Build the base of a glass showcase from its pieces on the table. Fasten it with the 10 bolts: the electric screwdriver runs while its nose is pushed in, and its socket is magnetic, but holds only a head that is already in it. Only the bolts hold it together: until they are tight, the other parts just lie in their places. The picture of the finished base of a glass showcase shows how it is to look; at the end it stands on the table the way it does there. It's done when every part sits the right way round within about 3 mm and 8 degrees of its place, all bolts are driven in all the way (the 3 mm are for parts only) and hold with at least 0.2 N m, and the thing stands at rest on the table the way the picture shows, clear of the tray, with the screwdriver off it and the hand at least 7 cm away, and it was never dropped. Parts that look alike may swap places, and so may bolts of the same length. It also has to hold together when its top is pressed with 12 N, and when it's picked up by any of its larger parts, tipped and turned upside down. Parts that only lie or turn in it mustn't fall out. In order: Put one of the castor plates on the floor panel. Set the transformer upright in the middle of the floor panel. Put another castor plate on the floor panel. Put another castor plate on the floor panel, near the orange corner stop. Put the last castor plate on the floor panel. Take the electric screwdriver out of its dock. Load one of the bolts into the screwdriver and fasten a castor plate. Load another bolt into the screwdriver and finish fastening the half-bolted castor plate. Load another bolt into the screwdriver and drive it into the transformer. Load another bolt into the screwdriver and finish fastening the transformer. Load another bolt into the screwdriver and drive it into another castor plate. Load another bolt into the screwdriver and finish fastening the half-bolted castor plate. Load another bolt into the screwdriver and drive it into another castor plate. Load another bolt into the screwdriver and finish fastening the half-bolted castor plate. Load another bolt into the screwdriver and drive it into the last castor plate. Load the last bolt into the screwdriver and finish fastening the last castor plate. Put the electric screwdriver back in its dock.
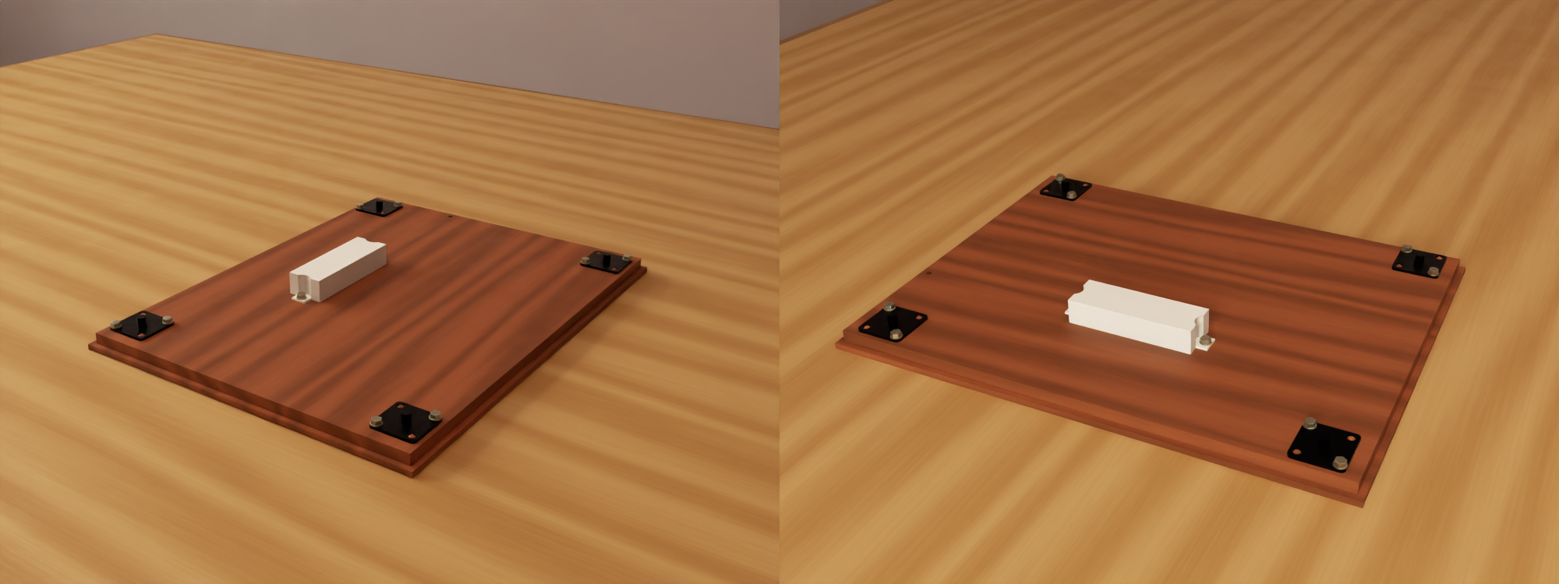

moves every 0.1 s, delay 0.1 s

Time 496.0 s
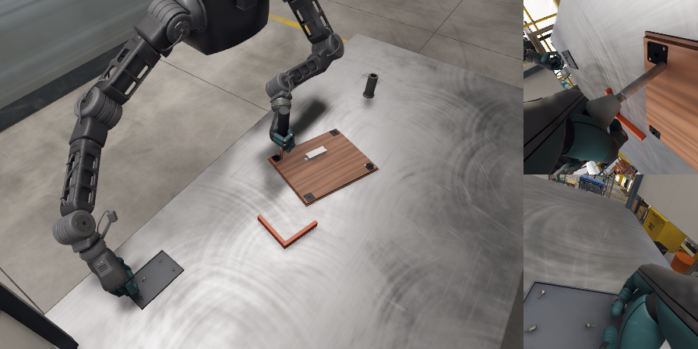C550 R412736350523596513551500414006t517532606i518563608m506543574r490540566e382670450 L525712452566526429575467557000t537435602i519465572m505466571r491470568e563696573

R498499503500489500500
R498501503500486500500
R498503504500485500500
R499504504501486500500 Li502491484
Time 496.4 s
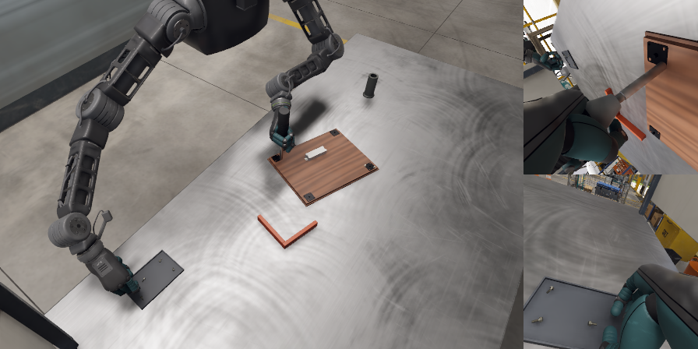C550 R412736351521597516562500422006t517532606i518563608m506543574r490540566e384670448 L525712452566526429575467557000t537435602i519465572m505466571r491470567e563696573

R499504503501490500500
R499502501500495500500
R499501501
hold
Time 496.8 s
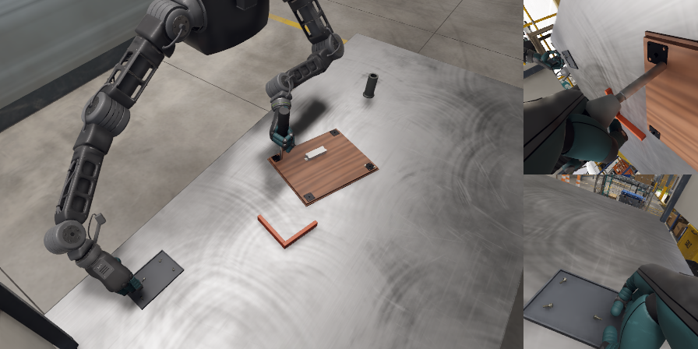C550 R411737352518596519573500432006t517532606i518563608m506543574r490540566e389670443 L525712452566526429575467557000t537435602i519465572m505466571r491470567e563696573

hold
hold
hold
hold
hold
hold
Lt497493496
hold
hold
Li503492484
Lr500488481
hold
hold
hold
hold
Lr499488481
hold
hold
hold
Li502491484
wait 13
Ri500499500
R502502501500498500500t500502499i500498499
